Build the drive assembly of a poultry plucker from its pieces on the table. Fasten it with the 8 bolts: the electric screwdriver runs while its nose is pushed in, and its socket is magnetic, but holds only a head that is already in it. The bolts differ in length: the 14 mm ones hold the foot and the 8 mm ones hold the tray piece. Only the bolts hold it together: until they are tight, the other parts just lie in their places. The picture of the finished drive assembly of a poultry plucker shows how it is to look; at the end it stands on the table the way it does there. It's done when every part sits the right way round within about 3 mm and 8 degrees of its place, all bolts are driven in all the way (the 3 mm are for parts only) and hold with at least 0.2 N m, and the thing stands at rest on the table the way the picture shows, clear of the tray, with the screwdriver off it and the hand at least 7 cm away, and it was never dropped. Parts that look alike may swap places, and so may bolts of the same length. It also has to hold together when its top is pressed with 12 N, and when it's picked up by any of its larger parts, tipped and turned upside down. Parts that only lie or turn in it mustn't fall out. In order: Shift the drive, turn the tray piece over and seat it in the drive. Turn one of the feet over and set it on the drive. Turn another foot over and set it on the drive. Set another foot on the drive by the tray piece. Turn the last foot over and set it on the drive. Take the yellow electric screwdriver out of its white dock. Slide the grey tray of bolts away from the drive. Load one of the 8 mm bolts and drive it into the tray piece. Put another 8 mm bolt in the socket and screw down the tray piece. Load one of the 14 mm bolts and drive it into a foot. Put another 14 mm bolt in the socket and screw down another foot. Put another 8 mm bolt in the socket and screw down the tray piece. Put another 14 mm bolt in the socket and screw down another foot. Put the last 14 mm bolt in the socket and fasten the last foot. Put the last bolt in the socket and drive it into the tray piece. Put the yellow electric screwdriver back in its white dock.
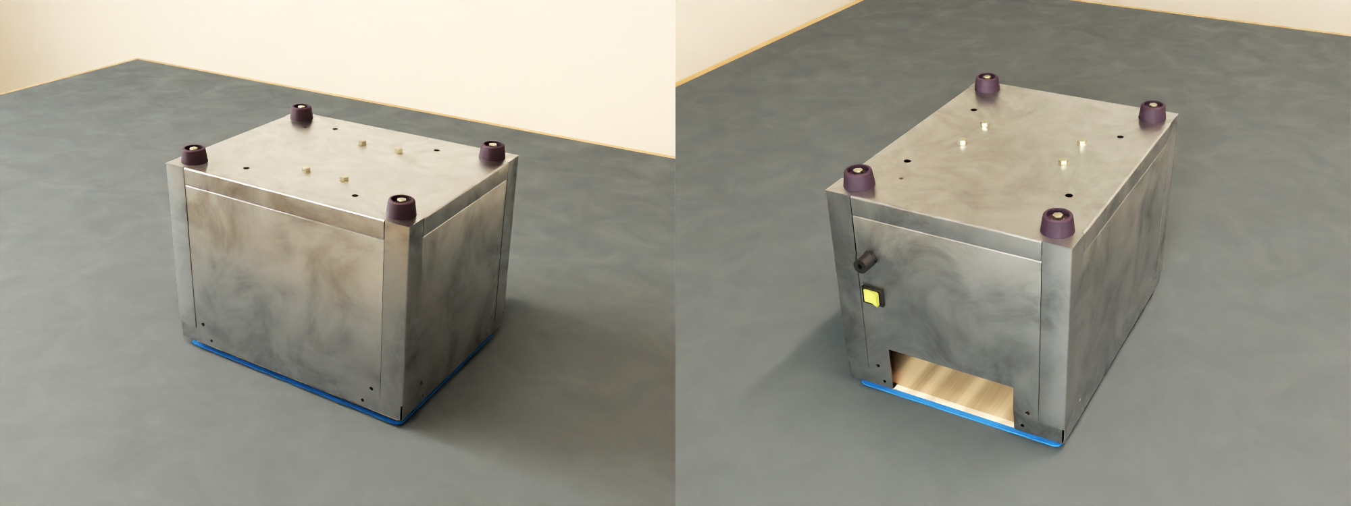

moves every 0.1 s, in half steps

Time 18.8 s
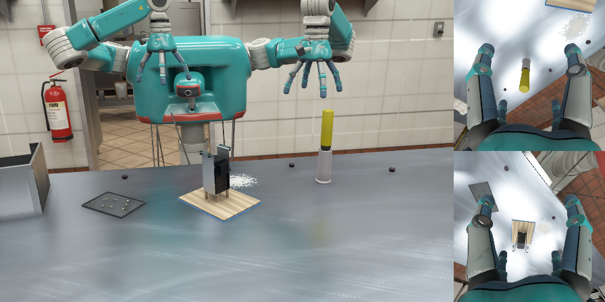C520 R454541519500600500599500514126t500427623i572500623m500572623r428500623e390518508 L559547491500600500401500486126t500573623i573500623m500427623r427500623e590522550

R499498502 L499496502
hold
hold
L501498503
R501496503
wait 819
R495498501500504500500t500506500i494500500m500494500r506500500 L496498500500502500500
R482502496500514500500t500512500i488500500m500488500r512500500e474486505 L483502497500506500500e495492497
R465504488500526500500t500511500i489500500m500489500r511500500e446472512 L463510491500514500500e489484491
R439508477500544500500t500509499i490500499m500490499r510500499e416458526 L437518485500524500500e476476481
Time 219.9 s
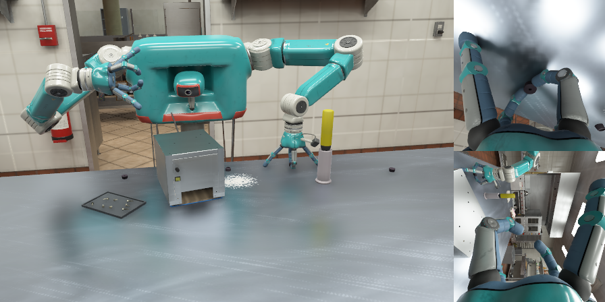C520 R444537495599499514509430430028t500479611i596500609m500520611r407500611e349572535 L555620536500600500497500400014t500514611i591500613m500487610r410500613e605530572

L500488500
L500480500i496500503r506500504
L500472500i497500502r506500503
L500470500r506500503
L500480500r506500503
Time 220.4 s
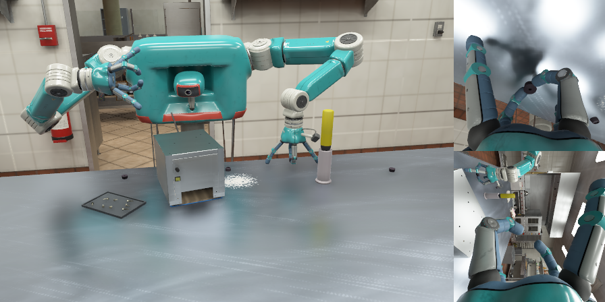C520 R444537495599499514509430430028t500479611i596500609m500520611r407500611e349572535 L555616536500600500497500400014t500514611i585500617m500487610r418500618e606528573

Li499500501r503500502
Li498500501r502500502
Li499500501r502500501
hold
Lm500504498
Li501500499
hold
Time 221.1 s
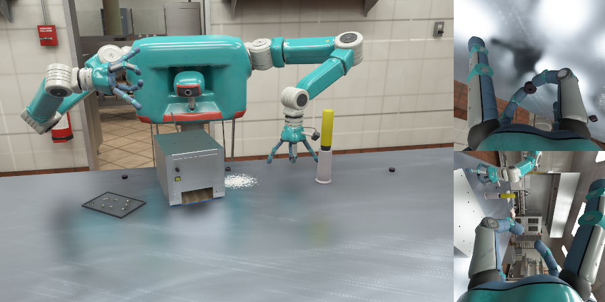C520 R444537495599499514509430430028t500479611i596500609m500520611r407500611e349572535 L555615536500600500497500400014t500514611i584500618m500487610r423500621e606527573

Lm500505498
hold
Lt500496498
hold
hold
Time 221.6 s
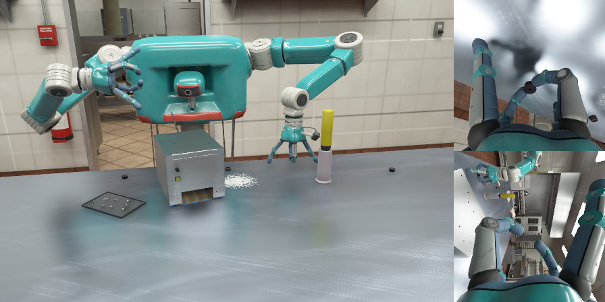C520 R444537495599499514509430430028t500479611i596500609m500520611r407500611e349572535 L555615536500600500497500400014t500514611i581500620m500487611r423500621e606527573

hold
hold
hold
hold
hold
hold
hold
hold
hold
hold
hold
Lm500506497
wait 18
R506496501506500501500 L494490499498504503500
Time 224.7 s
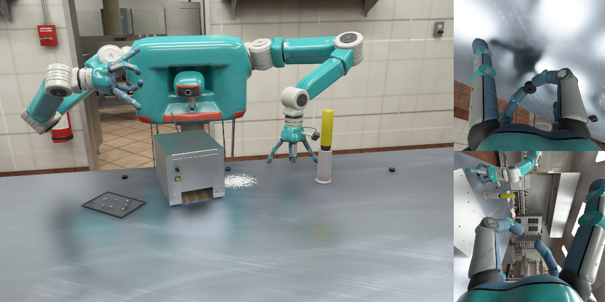C520 R444537495599500514509430429028t500479611i596500609m500520611r407500611e349572535 L555615536500600500497500400014t500514611i581500620m500487611r423500621e606527573

R516496500517500503500 L484480495498508508500
R532494498536500506500 L469466486497516517500
R550494495559500508500 L452450475493524526500
R561494493569500510500 L439436470489530533500
R562496494573500512500 L434430467486534538500
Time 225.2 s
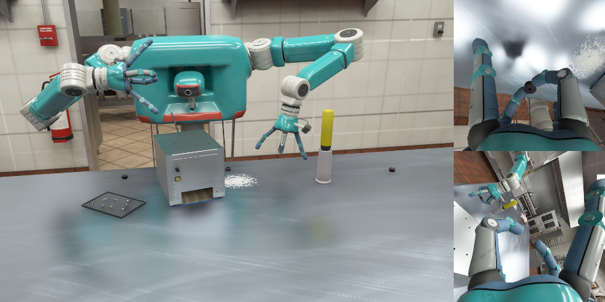C520 R456537493599500514513470406028t500479611i596500608m500520611r407500611e353567530 L542603530477597496477491403014t500514611i581500620m500487611r423500621e606524574

R554500496564500511500 L435430465483534539500
R542502497547500508500e513478480 L436430463482532538500
R523500500526502504500 L434430462480532537500e495494490
R509498501511502502500 L432428461477532538500
L431428463475530536500
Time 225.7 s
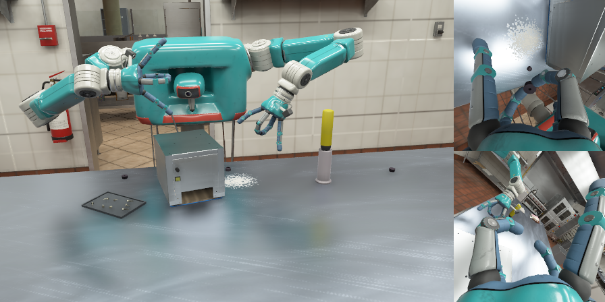C520 R464538492599500513513501401028t500479611i596500608m500520611r407500611e356563525 L525587520446584492459466416014t500514611i581500620m500487611r423500621e605523572

L433430464474528535500
L434434467471526536500t500497498m500506496
R499496502 L432432465468524537500
L432432465466522536500
L431434463465520535500
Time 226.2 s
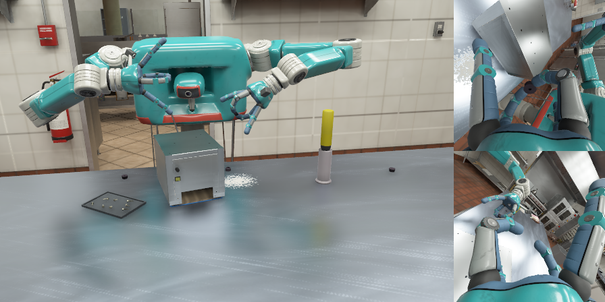C520 R464538492599500513513501401028t500479611i596500608m500520611r407500611e356563525 L504566509418556488460428444014t500514611i581500620m500487611r423500621e602530565

L430434462465518535500
L426432460462516535500
L425432461462512535500
L427434462460510534500m500505497
L430436464460508534500
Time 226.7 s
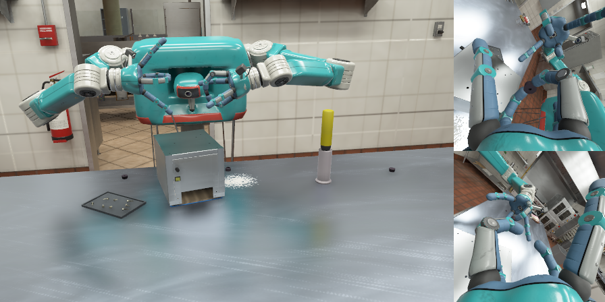C520 R464538492599500513513500401028t500479611i596500608m500520611r407500611e356563525 L486550499404525486479406474014t500514611i581500620m500487611r423500621e592545553

L433438468461504533500
L443448474469502528500
L459462482477502519500
L477476491487500511500
L490488496
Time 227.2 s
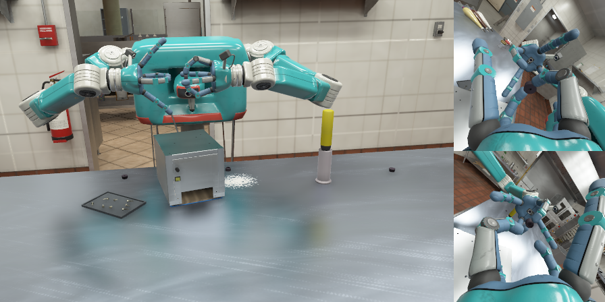C520 R464538492599500513513501401028t500479611i596500608m500520611r407500611e356563525 L472538492401500486500400500014t500514611i581500620m500487611r423500621e579557545

L497496501499500502500
hold
hold
hold
hold
L501496503
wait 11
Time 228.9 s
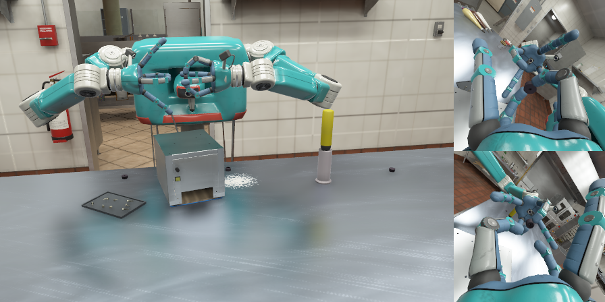C520 R464538492599500513513500401028t500479611i596500608m500520611r407500611e356563525 L472538492401500486500400500014t500514611i581500620m500487611r423500621e579558544

hold
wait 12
Lm500505498
hold
hold
hold
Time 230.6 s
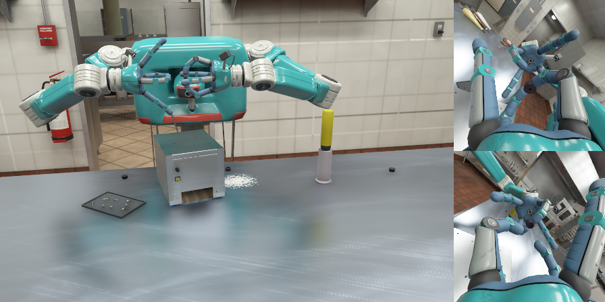C520 R464538492599500513513500401028t500479611i596500608m500520611r407500611e356563525 L472538492401500486500400500014t500514611i581500620m500487611r423500621e579558544

Lm500506497
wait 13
Lm500506496
hold
hold
R508496502
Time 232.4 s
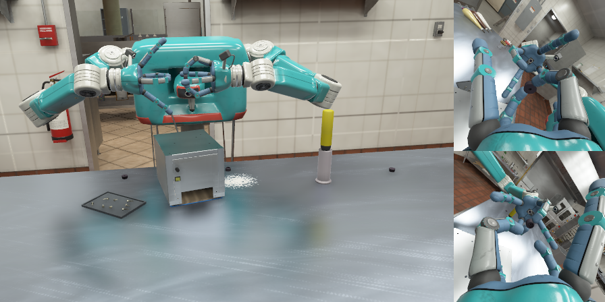C520 R464538492599500513513500401028t500479611i596500608m500520611r407500611e356563525 L472538492401500486500400500014t500514611i581500620m500487611r423500621e579558544

R521498504
R533498504 Lm500505497
R537498504499498502500
R535498505
R530498504
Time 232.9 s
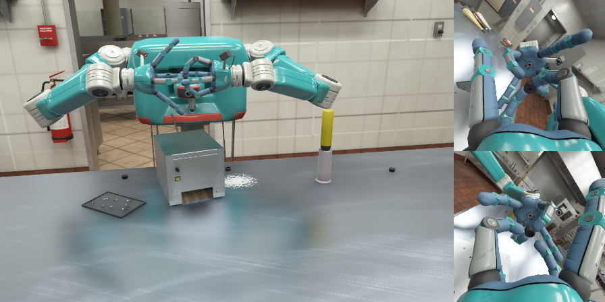C520 R472538493599501514514500401028t500479611i596500608m500520611r407500611e361562521 L472538492401500486500400500014t500514611i581500620m500487611r423500621e579558544

R521496504
R514496504
R508498502
hold
hold
Rt500505500m500495500r497500497
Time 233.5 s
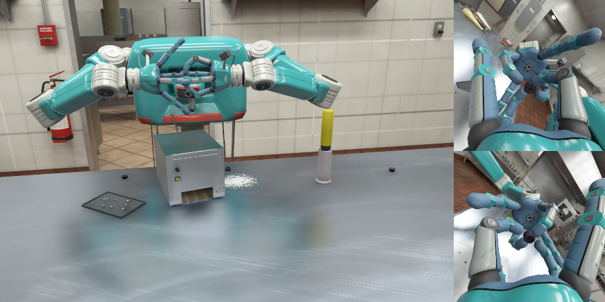C520 R475538493599501514514500401028t500479611i596500608m500520611r407500611e364562520 L472538492401500486500400500014t500514611i581500620m500487611r423500621e579558544

hold
Rt500505500m500495500
Rt500504500m500495500r497500497
Rt500504500
Rt500500499i499500501m500497498r497500498
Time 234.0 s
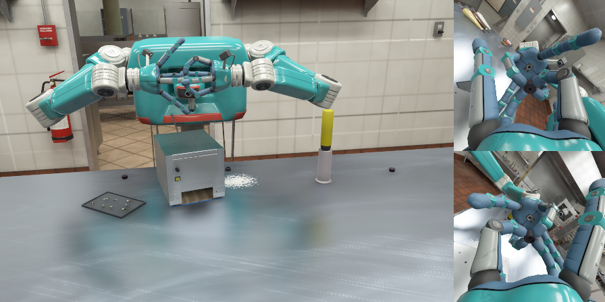C520 R475538493599501514514500401017t500485612i596500608m500515612r407500611e364562520 L472538492401500486500400500014t500514611i581500620m500487611r423500621e579558544

Rt500502497i497500503m500495496r499500500
Ri495500504r503500502
Rt500504498i495500504m500494497r506500505
Ri495500504m500495498r506500504
Ri495500504r503500502
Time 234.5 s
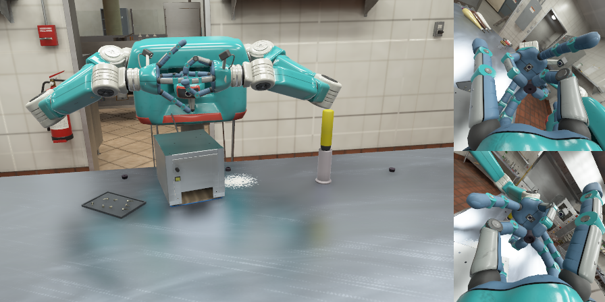C520 R475538493599501514514500401014t500485611i591500613m500512610r412500615e364562520 L472538492401500486500400500014t500514611i581500620m500487611r423500621e579558544

Rt500504498i494500504
Ri494500504r504500503
Ri494500504m500495497r505500503
Ri494500503r503500502
Ri495500503r501500500
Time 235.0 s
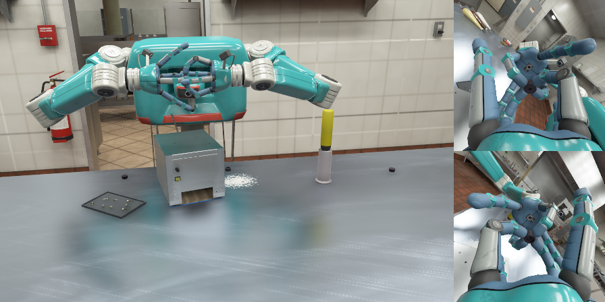C520 R475538493599501514514500401014t500486611i584500618m500513611r417500619e364562520 L472538492401500486500400500014t500514611i581500620m500487611r423500621e579558544

Rr501500500
Ri496500502
Ri497500501r503500502
Rr504500502
hold
Rr502500501
Rr501500500
Rr501500500
hold
